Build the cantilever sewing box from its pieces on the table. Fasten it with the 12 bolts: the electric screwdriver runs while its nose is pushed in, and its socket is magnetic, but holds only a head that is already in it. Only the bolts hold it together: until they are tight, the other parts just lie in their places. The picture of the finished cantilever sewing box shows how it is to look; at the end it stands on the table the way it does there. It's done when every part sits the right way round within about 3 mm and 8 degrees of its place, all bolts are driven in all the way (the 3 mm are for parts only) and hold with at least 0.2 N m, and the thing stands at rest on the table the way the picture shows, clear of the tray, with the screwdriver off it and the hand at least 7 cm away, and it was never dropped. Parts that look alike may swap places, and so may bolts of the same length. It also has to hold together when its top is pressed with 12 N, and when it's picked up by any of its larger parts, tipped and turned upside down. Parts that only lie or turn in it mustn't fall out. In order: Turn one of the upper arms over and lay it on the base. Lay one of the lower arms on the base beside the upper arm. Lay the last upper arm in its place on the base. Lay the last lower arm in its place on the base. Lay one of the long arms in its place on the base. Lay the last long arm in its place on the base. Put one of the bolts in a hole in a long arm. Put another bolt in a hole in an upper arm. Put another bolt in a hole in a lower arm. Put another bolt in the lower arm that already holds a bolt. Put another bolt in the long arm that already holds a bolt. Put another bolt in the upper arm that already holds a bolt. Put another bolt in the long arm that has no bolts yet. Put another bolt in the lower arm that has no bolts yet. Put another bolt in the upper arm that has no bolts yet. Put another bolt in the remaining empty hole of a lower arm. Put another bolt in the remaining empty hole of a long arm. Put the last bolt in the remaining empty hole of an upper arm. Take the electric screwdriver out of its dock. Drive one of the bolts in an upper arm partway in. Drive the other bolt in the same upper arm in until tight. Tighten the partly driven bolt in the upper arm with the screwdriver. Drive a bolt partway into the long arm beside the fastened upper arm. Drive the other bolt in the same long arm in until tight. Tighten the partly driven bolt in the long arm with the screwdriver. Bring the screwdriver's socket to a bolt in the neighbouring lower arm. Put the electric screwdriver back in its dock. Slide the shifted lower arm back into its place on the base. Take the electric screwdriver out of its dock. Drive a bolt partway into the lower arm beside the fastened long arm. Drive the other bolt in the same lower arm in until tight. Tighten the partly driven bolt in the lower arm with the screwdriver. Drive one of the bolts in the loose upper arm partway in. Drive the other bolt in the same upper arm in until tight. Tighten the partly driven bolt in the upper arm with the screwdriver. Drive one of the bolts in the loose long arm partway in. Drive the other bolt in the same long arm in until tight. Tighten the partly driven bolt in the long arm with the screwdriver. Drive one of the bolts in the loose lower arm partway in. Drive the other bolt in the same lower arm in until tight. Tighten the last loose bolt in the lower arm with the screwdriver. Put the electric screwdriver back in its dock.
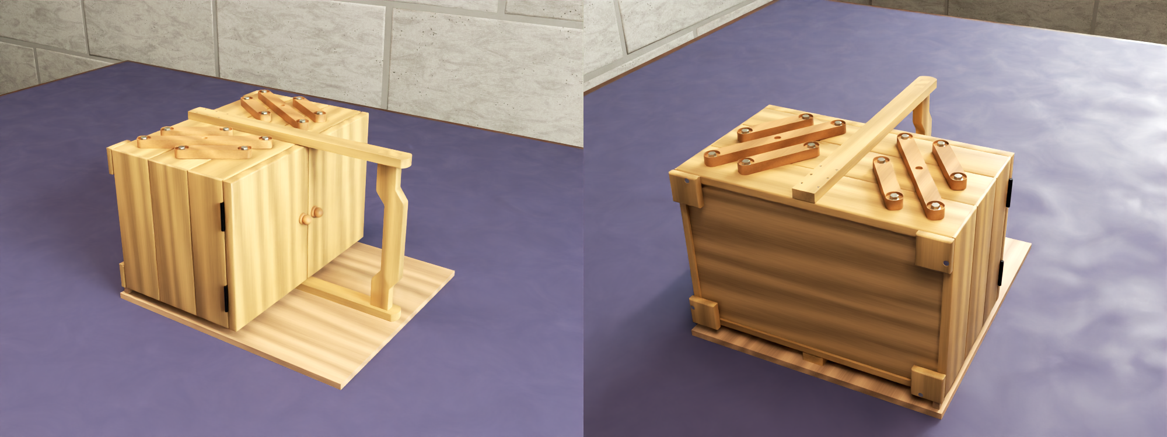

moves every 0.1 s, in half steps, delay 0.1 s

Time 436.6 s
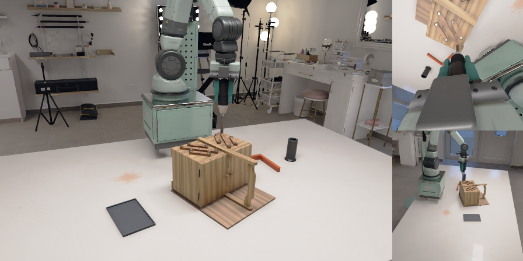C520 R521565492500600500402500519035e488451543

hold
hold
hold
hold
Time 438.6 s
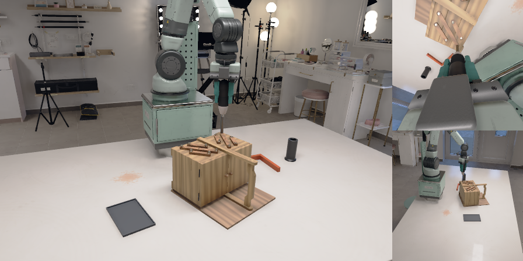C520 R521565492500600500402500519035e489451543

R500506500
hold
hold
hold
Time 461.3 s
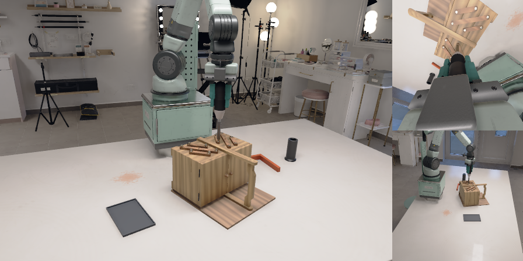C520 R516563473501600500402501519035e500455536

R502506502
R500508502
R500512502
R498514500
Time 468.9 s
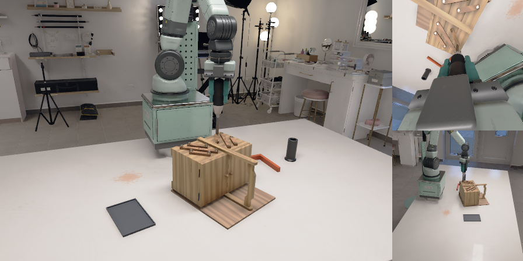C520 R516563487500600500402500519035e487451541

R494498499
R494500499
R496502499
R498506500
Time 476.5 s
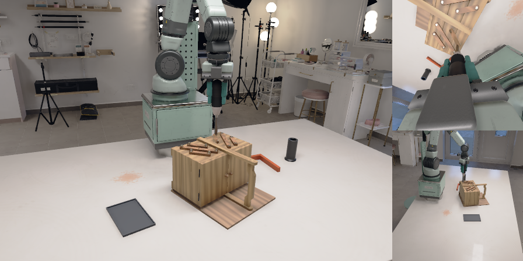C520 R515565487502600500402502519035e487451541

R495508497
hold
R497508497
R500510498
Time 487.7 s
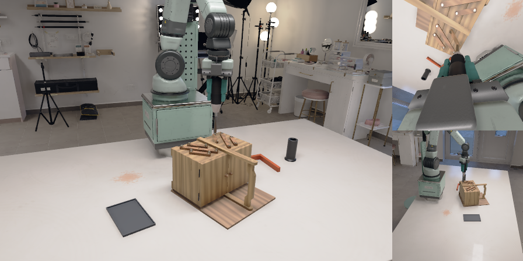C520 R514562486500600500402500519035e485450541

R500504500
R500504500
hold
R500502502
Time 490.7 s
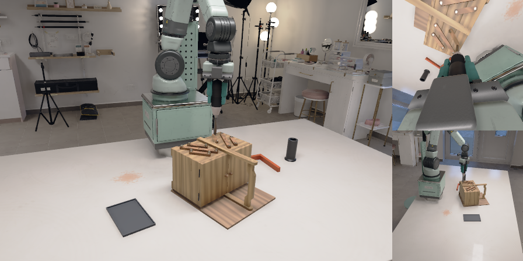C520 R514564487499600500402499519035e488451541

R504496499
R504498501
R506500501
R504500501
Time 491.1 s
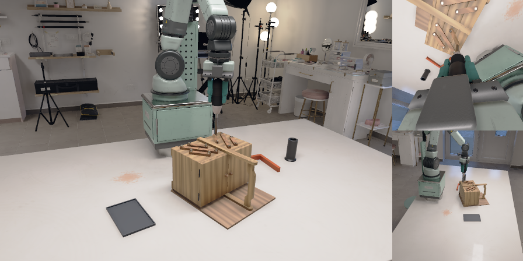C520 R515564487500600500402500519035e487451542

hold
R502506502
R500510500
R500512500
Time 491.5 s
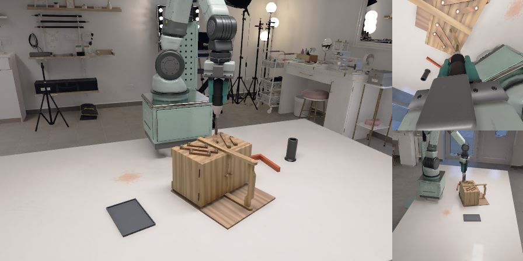C520 R515564487499600500402499519035e488451542

hold
R502508502
R500498500
hold
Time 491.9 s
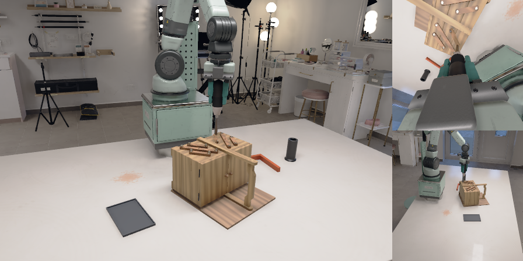C520 R515565487499600500402499519035e489451541

hold
hold
hold
hold
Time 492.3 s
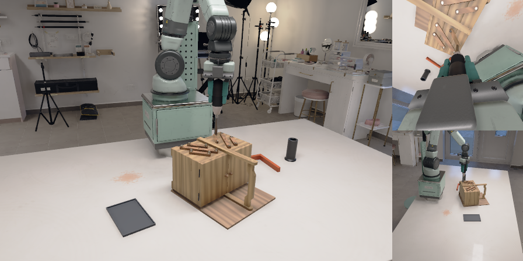C520 R515564487499600500402499519035e488451541

R502502502
hold
hold
hold
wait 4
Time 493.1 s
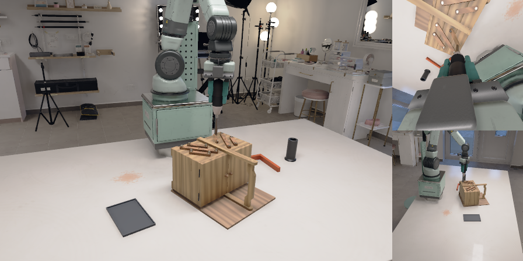C520 R515564487499600500402499519035e488451542

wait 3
R502506500
R500512500
R500512500
R502508502
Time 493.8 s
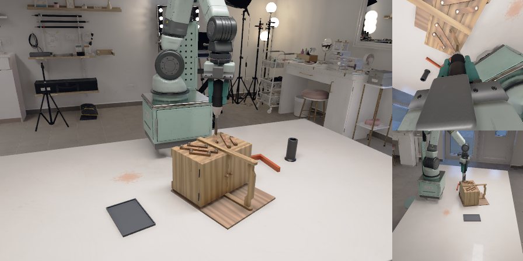C520 R515565487499600500402499519035e489451541

hold
R503510503
R501510504
R499508504
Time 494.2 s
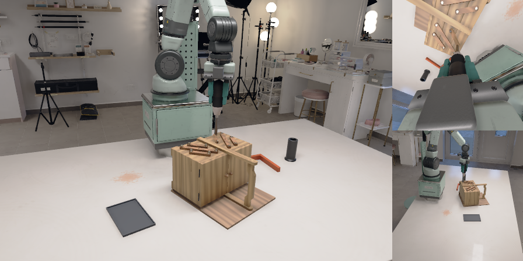C520 R515565487499600500402499519035e490451541

R497508503
hold
R498508500
hold
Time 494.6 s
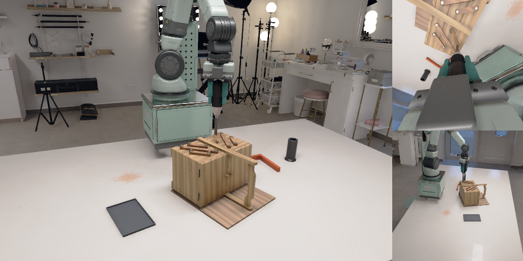C520 R515565487500600500402500519035e488451541

R500508500
R502510500
hold
R500510502
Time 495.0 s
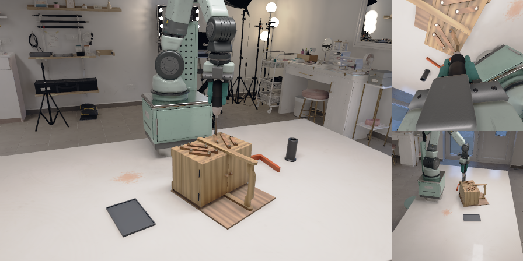C520 R515565487499600500402499519035e489451541

hold
hold
hold
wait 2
R500508502
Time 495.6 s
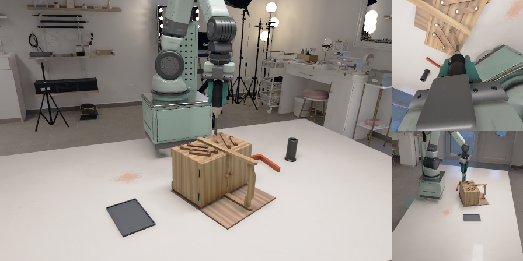C520 R515565487499600500402499519035e489451541

R498504502
R498500500
R498498500
R500496500
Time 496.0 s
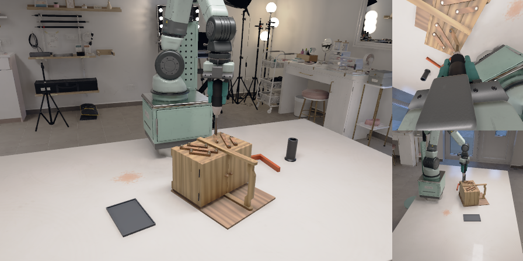C520 R515564487500600500402500519035e488451541

hold
R500500502
hold
R500502502
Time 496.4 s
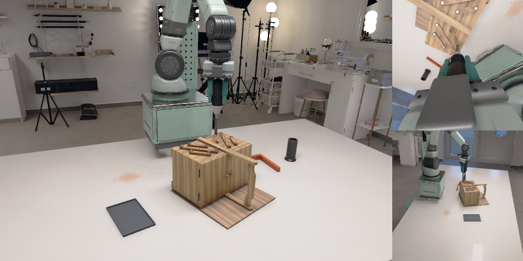C520 R515564487500600499402500519035e487451541

R500506502
R500510502
R500512500
R500510500
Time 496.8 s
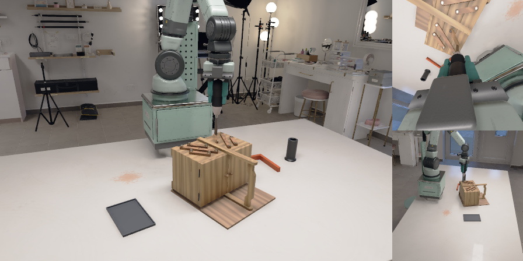C520 R515565487500600499402500519035e488451541

R500508502
hold
hold
R500510502
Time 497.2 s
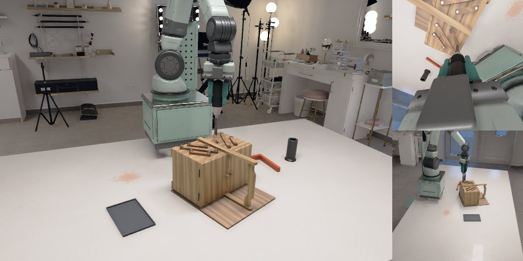C520 R515565487499600500402499519035e488451541

hold
hold
hold
hold
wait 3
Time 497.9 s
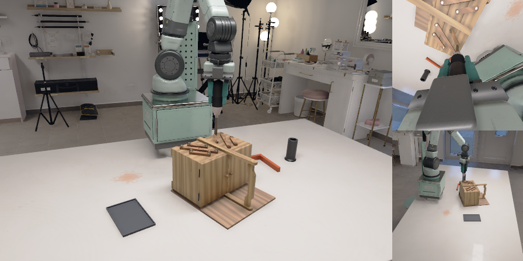C520 R515565487499600500402499519035e489451541

hold
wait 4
R500508502
R500500502
R500490500
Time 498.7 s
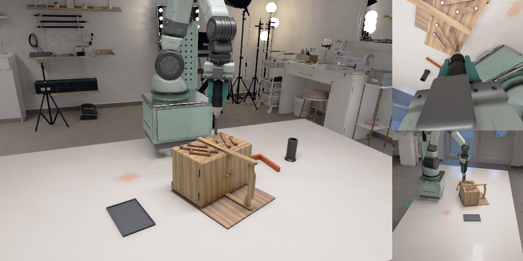C520 R515565487499600500402499519035e489451541

R500480498
R496480493
R495486485
R494494483
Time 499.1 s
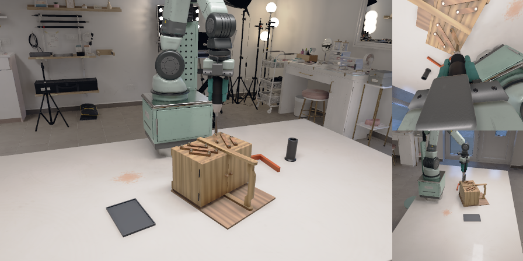C520 R515561486500600500402500519035e485450541

hold
hold
hold
hold
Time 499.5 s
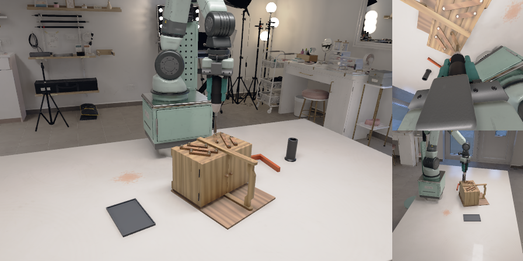C520 R514561484500600500402500519035e486451541

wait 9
R503498503
R504500507
R504502507
R502506508
R501506506
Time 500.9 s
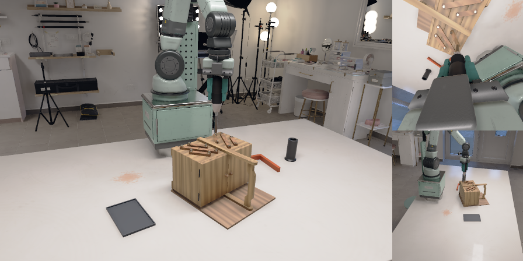C520 R515561485500600500402500519035e485451541

R503506503
R502504502
R500504502
R500504500
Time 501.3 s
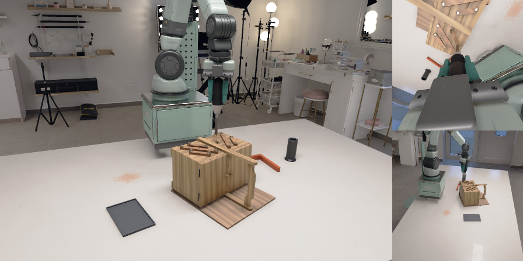C520 R515563486500600500402500519035e487451541

R500504500
R498502500
R498502502
R499502504
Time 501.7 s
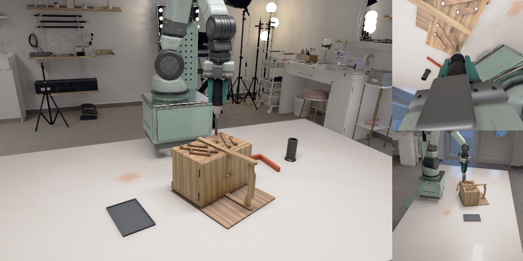C520 R515564486500600500402500519035e487451541

R499504504
R498508502
R498510502
R498510502
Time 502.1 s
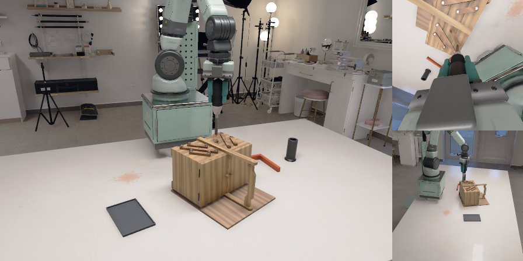C520 R515564487500600499402501519035e487451541

R498510502
hold
R497508503
hold
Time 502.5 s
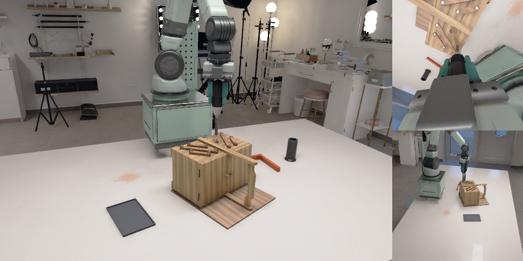C520 R515565487500600499402501519035e488451541

hold
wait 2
R498510502
hold
hold
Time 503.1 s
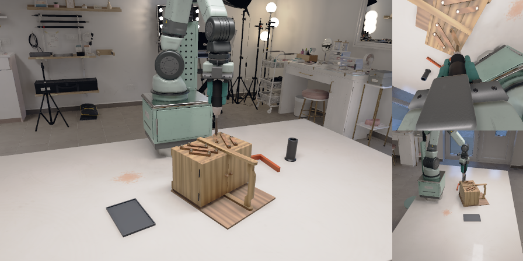C520 R515565487501600500402501519035e487451541

hold
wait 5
R497508503
R497502503
R496498501
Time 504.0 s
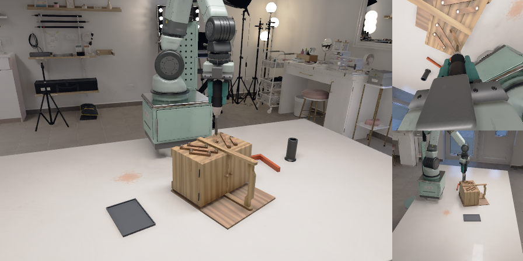C520 R515565487501600500402501519035e487451541

R498496500
R498498502
hold
R497500503
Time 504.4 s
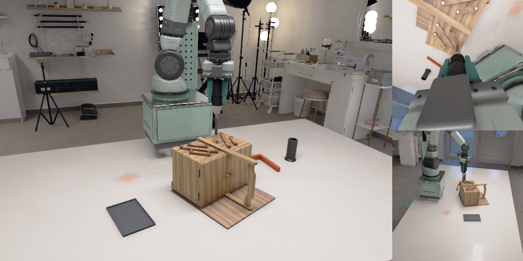C520 R515564487501600499402501519035e486451541

hold
R498502502
R500506500
R500512500
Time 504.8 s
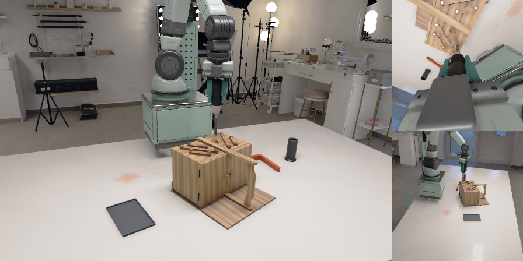C520 R514564487500600499402501519035e486451541

R500512500
hold
R500508502
hold
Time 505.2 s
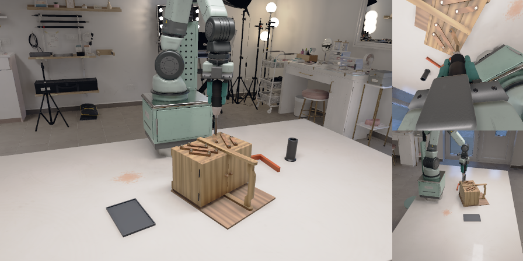C520 R515565487500600500402500519035e487451541

hold
hold
hold
R498510502
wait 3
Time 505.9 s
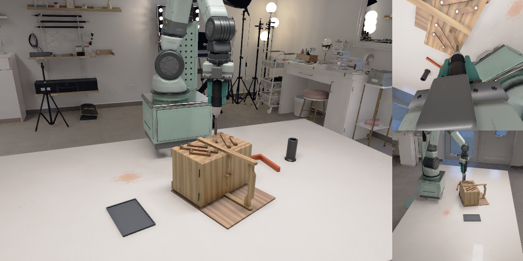C520 R515565487500600500402500519035e487451541

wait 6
R498508500
R498504500
R498500500
R498496500
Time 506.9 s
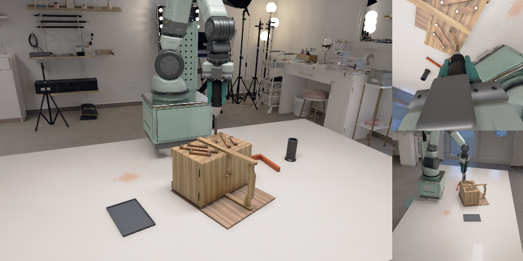C520 R514565487500600500402500519035e487451541

R500496500
R500498500
R502500500
hold
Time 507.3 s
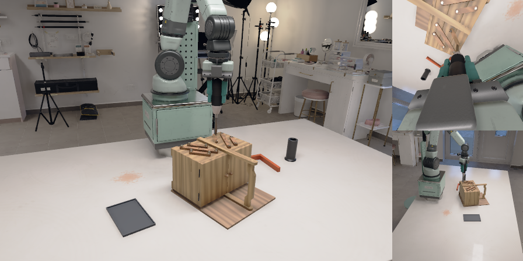C520 R514564487500600500402500519035e486451541

hold
R500504500
R500510500
R500512500
